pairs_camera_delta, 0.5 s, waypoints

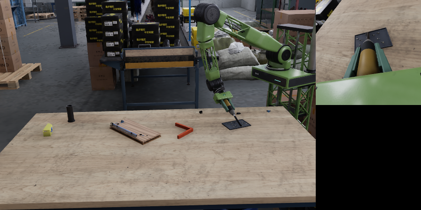R 457 35 2001, 33 74 -58, -93 16 -32, 34. Base. Camera 845, -3 -93 -37

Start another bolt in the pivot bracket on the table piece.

position x=+19 y=-63 z=-38 rotation rx=+24.5 ry=-3.9 rz=+8.2 grip=-11
